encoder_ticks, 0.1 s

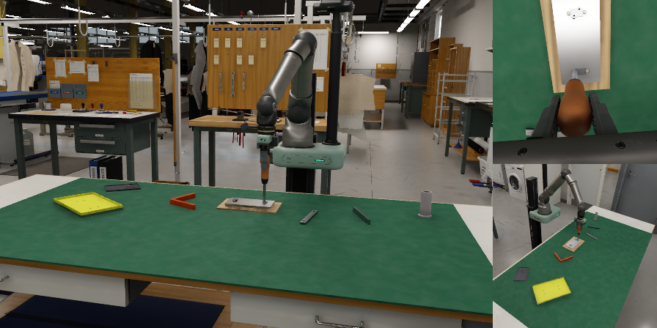R joints -15 34 -27 107 21 44 -113, 535 -52 169, 0 -1 -100, -100 0 0, 34. Torso joints 541. Base. Camera 2296 301 532, -95 -23 -20, -24 97 1
1872,2440,1736,3262,2290,2552,758,34,541,0,0,2048

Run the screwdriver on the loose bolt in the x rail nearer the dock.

1875,2445,1740,3266,2297,2540,753,0,541,0,0,2048
